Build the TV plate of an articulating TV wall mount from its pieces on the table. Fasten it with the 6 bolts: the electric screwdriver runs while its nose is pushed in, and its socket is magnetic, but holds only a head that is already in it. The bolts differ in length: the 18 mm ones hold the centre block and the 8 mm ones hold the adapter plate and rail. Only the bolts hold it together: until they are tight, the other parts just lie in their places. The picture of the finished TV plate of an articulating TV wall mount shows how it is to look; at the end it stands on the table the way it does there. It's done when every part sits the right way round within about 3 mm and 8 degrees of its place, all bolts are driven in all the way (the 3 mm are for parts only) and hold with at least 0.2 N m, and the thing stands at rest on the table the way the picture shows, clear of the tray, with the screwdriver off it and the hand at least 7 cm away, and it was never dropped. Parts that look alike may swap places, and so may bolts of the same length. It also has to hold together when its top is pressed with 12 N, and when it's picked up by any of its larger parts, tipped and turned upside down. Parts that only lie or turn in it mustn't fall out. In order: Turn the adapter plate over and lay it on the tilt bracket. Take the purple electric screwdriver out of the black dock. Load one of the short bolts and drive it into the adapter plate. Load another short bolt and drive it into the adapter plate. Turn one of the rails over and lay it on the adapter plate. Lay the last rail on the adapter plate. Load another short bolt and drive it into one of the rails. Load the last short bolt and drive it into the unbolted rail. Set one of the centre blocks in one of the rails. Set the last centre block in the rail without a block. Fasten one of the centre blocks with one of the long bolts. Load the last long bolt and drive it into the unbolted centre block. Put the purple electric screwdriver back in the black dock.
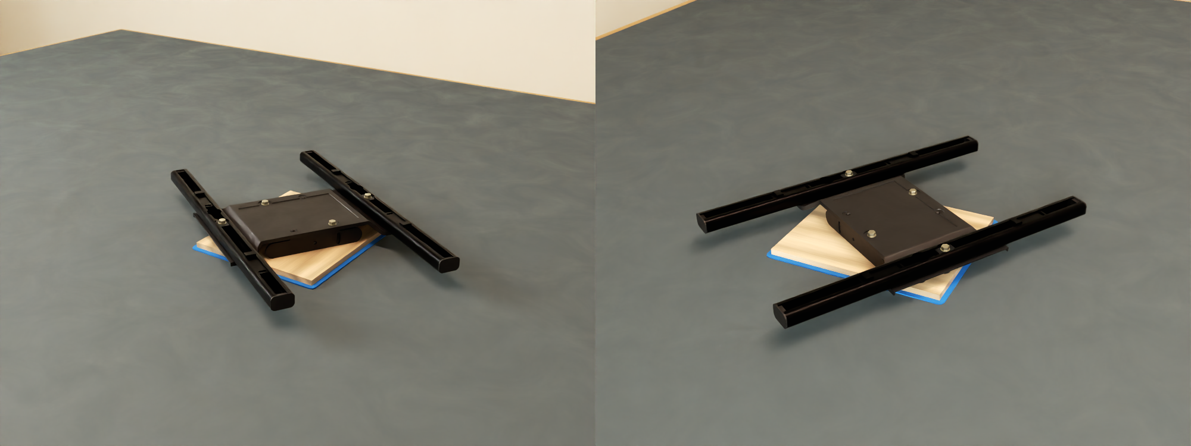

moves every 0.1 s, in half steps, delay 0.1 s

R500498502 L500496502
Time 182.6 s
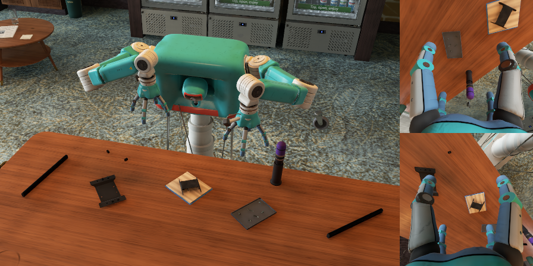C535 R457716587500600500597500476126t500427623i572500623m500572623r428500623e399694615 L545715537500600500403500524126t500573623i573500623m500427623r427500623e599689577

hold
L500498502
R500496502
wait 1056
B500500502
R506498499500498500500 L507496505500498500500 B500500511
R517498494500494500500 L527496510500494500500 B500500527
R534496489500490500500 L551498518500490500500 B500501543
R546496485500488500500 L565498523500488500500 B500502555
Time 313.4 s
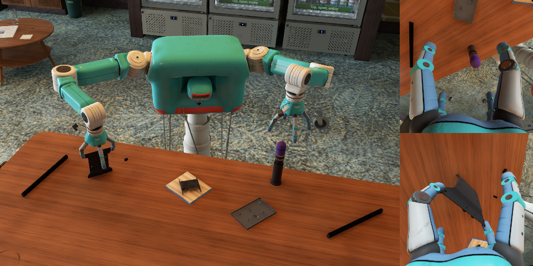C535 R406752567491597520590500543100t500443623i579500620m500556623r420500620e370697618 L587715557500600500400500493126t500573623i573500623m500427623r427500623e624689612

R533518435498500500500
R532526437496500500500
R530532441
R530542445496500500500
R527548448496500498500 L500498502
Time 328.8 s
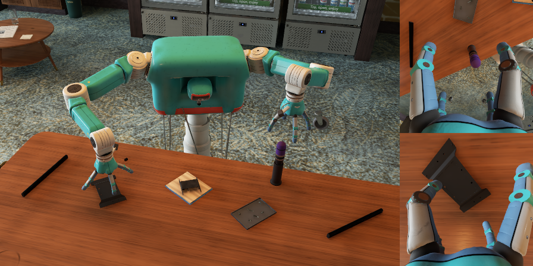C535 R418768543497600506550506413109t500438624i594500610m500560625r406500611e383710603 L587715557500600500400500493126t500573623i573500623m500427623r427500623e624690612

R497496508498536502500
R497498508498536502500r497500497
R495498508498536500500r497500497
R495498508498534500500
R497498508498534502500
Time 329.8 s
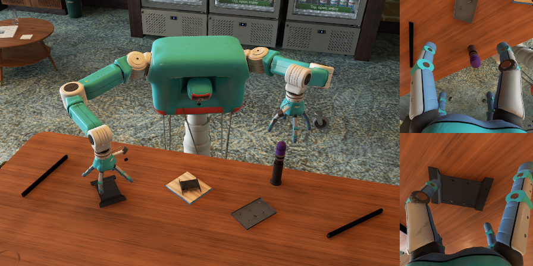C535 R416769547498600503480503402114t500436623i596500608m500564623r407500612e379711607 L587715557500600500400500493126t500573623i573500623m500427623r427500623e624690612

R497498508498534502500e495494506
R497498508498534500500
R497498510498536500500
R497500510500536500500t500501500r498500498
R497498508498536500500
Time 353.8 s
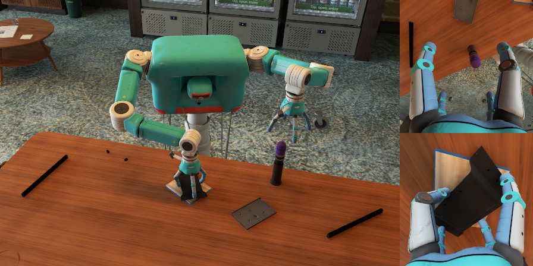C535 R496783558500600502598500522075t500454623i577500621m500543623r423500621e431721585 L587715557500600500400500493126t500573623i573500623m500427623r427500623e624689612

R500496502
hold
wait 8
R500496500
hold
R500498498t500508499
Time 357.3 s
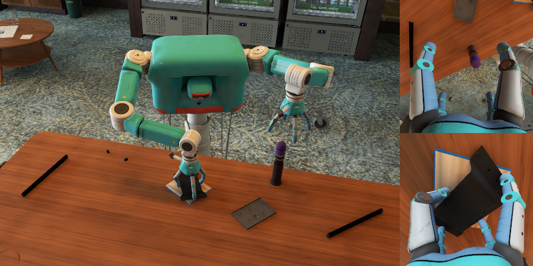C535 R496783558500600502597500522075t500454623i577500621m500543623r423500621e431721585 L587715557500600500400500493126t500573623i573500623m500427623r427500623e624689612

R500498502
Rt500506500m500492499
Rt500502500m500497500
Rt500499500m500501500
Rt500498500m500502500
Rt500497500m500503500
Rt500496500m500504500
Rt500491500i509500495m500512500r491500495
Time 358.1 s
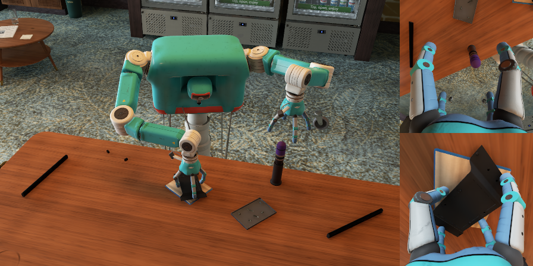C535 R496783558500600502597500522081t500451623i577500621m500545623r423500621e431727587 L587715557500600500400500493126t500573623i573500623m500427623r427500623e624689612

R500498502t500493500i512500493r490500494
Rt500496500i511500493r486500491
Ri510500493r489500492
Ri508500494r492500494
Rr494500496
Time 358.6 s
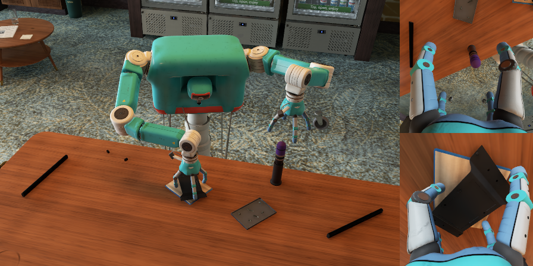C535 R496783558500600502597500522099t500444623i591500613m500556623r409500612e431727587 L587715557500600500400500493126t500573623i573500623m500427623r427500623e624689612

Ri504500497
Rt500499500
hold
Rr498500498
Rr498500498
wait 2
R500492502
R500476502
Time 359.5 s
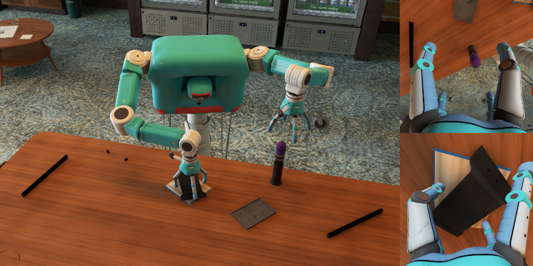C535 R496783558500600502597500522100t500443623i596500609m500556623r405500610e431727587 L587715557500600500400500493126t500573623i573500623m500427623r427500623e624689612

R500462502
R498458502
R500462502
R500478502
hold
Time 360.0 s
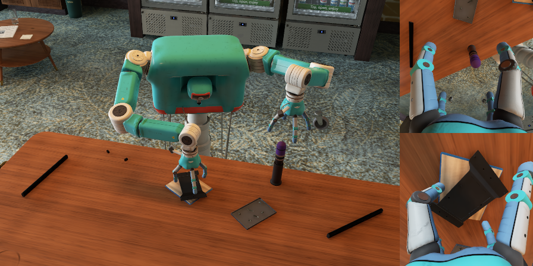C535 R496775558500600502597500522100t500443623i596500609m500556623r406500610e430723586 L587715557500600500400500493126t500573623i573500623m500427623r427500623e624689612

hold
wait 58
R500496502
R500482502
R500464502
R496444504
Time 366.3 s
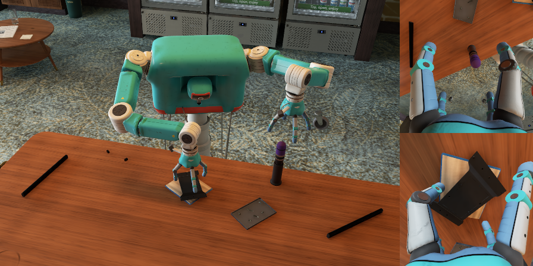C535 R496773558500600502597500522100t500443623i596500609m500556623r406500610e430722586 L587715557500600500400500493126t500573623i573500623m500427623r427500623e624689612

R489426505
R481416506498500500500
R477410510e475446493
R473410511e470430495
R471408511e468416497
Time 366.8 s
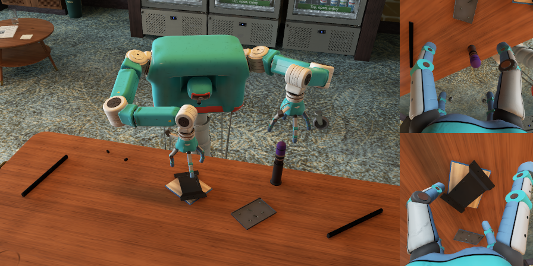C535 R492754559500600501598500522100t500443623i596500609m500557623r406500610e426712584 L587715557500600500400500493126t500573623i573500623m500427623r427500623e624689612

R473412513498500500500e470420501
R475418514e475428508
R481432510
R485450507
R492478503
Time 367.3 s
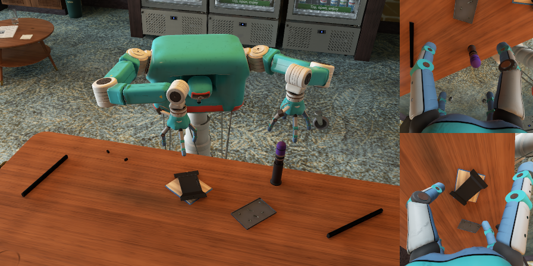C535 R486732562500600499598500522100t500443623i596500609m500557623r406500610e418692585 L587714557500600500400500493126t500573623i573500623m500427623r427500623e624688613

hold
R500494502
hold
hold
hold
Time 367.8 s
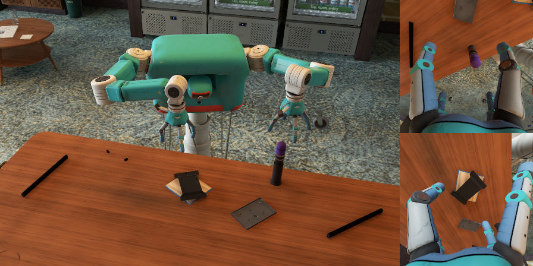C535 R485729562500600500598500522100t500443623i596500609m500557623r406500610e418691585 L587715557500600500400500493126t500573623i573500623m500427623r427500623e624689613

hold
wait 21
R502498502 B500500503
R506498501500498500500 L507496507500498500500 B500500510
R516498500500496500500 L519498516500496500500 B499500520
R528496501500494500500 L530498523500494500500 B498501529
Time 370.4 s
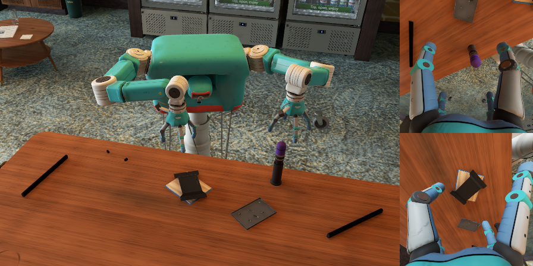C535 R485729562500600500597500523100t500443623i596500609m500557623r406500610e419691584 L587715557500600500400500492126t500573623i573500623m500427623r427500623e625689614

R534496502498492500500 L533496528500492500500 B498502537
R535496499498492500500 L532496527500492500500 B498503545
R535498500500492500500 L532498526500492500500 B498504551
R534498503500494500500 L531496527500494500500 B498506558
R534496505500494500500 L528496528500494500500 B497508564
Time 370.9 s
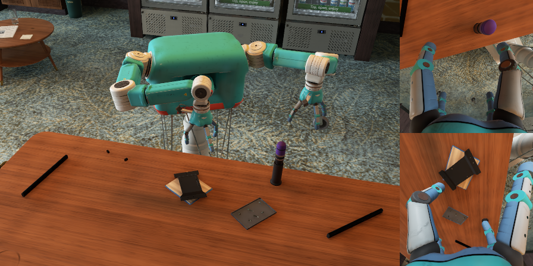C535 R510729561500600500590500544100t500443623i596500609m500557623r406500610e440691574 L611715579500600500404500470126t500573623i573500623m500427623r427500623e637689641

R531496507500494500500 L527496527500494500500 B497510570
R530496511500494500500 L526496528500494500500 B497513577
R532498511500494500500 L524498530500494500500 B498515581
R528498511 L520498527500496500500 B499517584
R523496513498496499500 L517496523500496500500 B499520583
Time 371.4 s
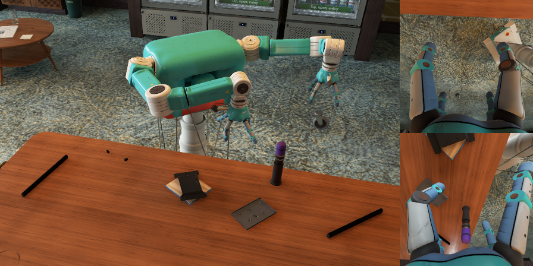C535 R544729571500600501572500570100t500443623i596500609m500557623r406500610e474691565 L635715620500600500418500442126t500573623i573500623m500427623r427500623e641688687

R513496509498498499500 L510496511500498500500 B498524579
R505496506 L506496505 B498527578
R503498505500502500500 L507498501500502500500 B498529575
R501498504 L508498497500504500500 B498532569
R496496498500504500500 L506496489500504500500 B498536562
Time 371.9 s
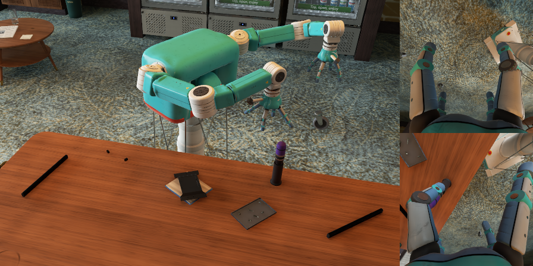C535 R576729592500600500546500589100t500443623i596500609m500557623r406500610e512690563 L646715667500600500441500419126t500573623i573500623m500427623r427500623e628688732

R492496496500506500500 L506496485500504500500 B498538558
R493498498500506500500 L508498487500506500500 B498540553
R493498497500504500500 L506498487 B497543547
R493496492500504500500 L507496484500504500500 B497545538
R488496486500506500500 L507496476502506499500 B497547533
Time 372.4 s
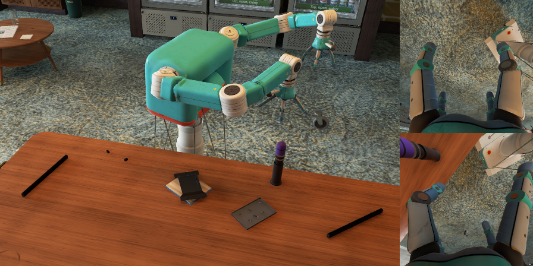C535 R592729610500600500528500596100t500443623i596500609m500557623r406500610e536691566 L647715696499600499458499409126t500573623i573500623m500427623r427500623e613689755

R488496490500506500500 L507496478502506499500 B497549526
R490498487500508500500 L510498473500508500500 B497551513
R483498477500508500500 L508498464500508500500 B496552506
R480496480500508500500 L503494466499508498500
R485496487 L501496478
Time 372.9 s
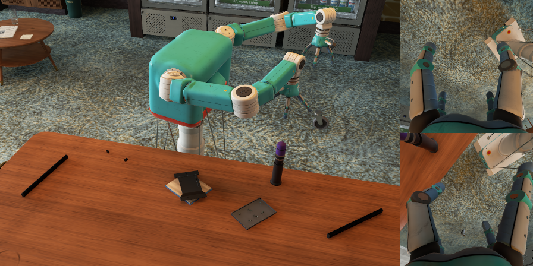C535 R595729613500600500525500597100t500443623i596500609m500557623r406500610e544691564 L647715701499600500460500408126t500573623i573500623m500427623r427500623e609689756

R493498494500502500500 L504498489500502500500
L502498495
hold
R498496501
R498496501
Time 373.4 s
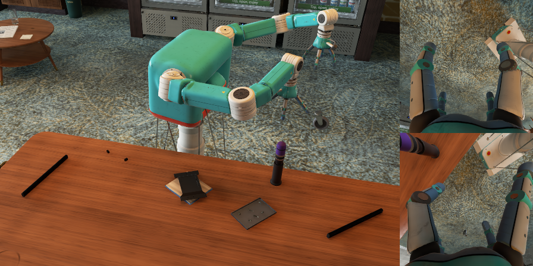C535 R594729610500600500528500596100t500443623i596500609m500557623r406500610e543691562 L648715697500600500458500409126t500573623i573500623m500427623r427500623e610689752

hold
hold
hold
B500500500
hold
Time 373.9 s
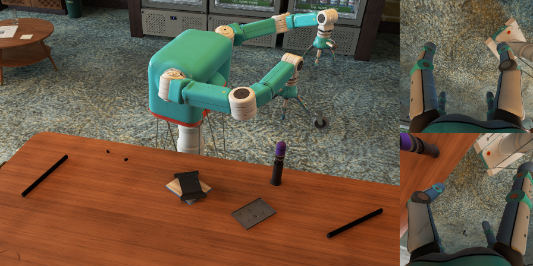C535 R594729611500600500527500596100t500443623i596500609m500557623r406500610e543691562 L648715698500600500458500409126t500573623i573500623m500427623r427500623e610689753

hold
R501496508500498500500 L495496513500498500500
R495492509 L491492510
R497498499500502500500 L498496496500502500500
R500500496 L503500492500502500500
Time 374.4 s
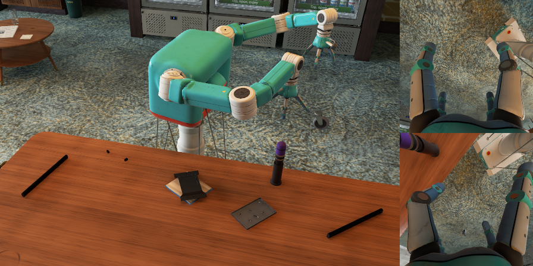C535 R594729611500600500527500596100t500443623i596500609m500557623r406500610e543691562 L648715698500600500459500409126t500573623i573500623m500427623r427500623e610689753

hold
R495496502 L496496502
R496496500 L497496499
L501498497
R499498498
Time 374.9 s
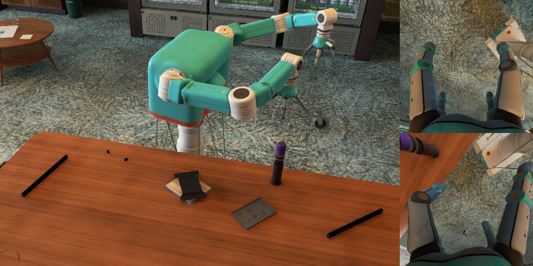C535 R593729611500600500528500596100t500443623i596500609m500557623r406500610e543691562 L648715698500600500458500409126t500573623i573500623m500427623r427500623e610689753

hold
hold
hold
hold
hold
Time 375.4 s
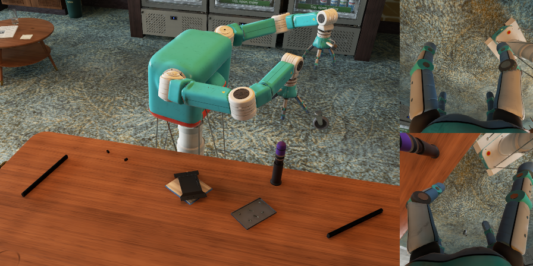C535 R594729610500600500528500596100t500443623i596500609m500557623r406500610e543691562 L648715697500600500458500409126t500573623i573500623m500427623r427500623e610689753

hold
hold
hold
hold
Rt500499500i499500501m500501500r499500499
Rt500495501i493500506m500506501r505500504
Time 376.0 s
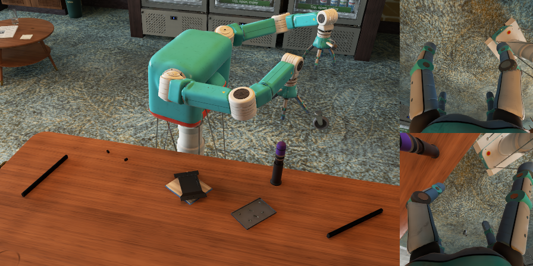C535 R594729610500600500528500596100t500443623i596500609m500557623r406500610e543691562 L648715697500600500458500409126t500573623i573500623m500427623r427500623e610689753

Rt500489501i485500511m500511501r513500509
Rt500487500i480500513m500513500r519500511
Rt500490499i482500509m500510499r515500508
Ri489500505r508500503
Rr502500500
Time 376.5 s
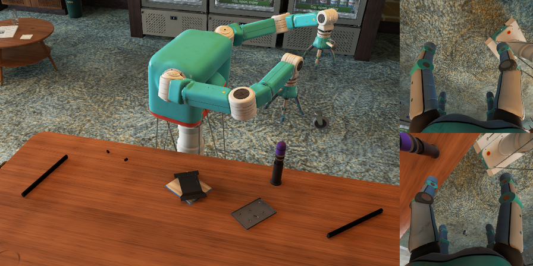C535 R594729610500600500528500596126t500428624i575500622m500571623r428500625e543691562 L648715697500600500458500409126t500573623i573500623m500427623r427500623e610689753

Rr498500498
Rr497500497
Rr496500497
hold
hold
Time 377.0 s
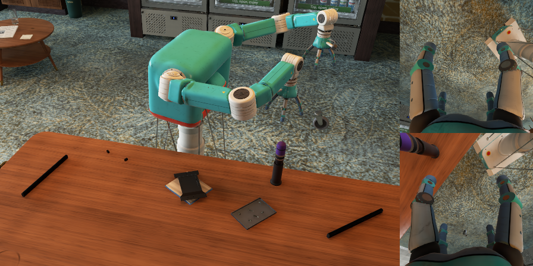C535 R594729610500600500528500596126t500427623i573500623m500572623r429500624e543691562 L648715697500600500458500409126t500573623i573500623m500427623r427500623e610689753

R497498499500502500500t500501500i499500500m500499500r500500499
R496496491500512500500t500506502i491500503m500491503r508500503e492488492
R496496480500524500500t500514504i479500505m500479505r520500505e486478484 Le500500500
R492498473499532498500t500526504i462500504m500462504r538500504
R491500469500536500500t500527502i459500500m500459500r541500500
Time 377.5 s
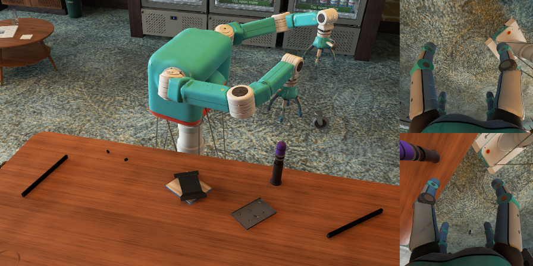C535 R593730607500600500539500592109t500437626i560500627m500560627r440500627e541688560 L648716697500600500458500409126t500573623i573500623m500427623r427500623e610688753

R493492468500538500500t500528498i458500492m500458492r542500492
R491498469500538500500t500521494i471500488m500471488r529500488
R493498468500538500500t500489496i524500497m500524497r476500497
R493496468500538500500t500489498i527500501m500527501r473500501
R491496469500536500500t500481499i533500502m500534502r467500502
